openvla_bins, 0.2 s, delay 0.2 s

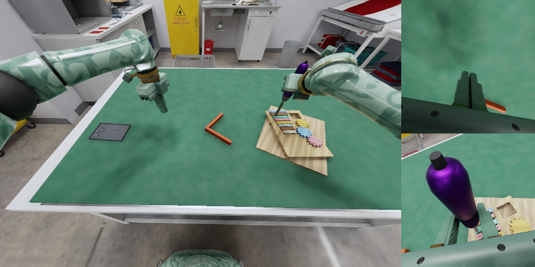R 342 -168 510, 19 -17 97, 97 19 -16, 31. L -146 -96 528, 15 69 71, 41 -70 59, 2. Base. Head 0 50. Camera 456, 0 -65 -76

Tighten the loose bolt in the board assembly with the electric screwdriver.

126 128 129 128 128 128 1 128 128 128 128 128 128 0 128 128 128 128 128
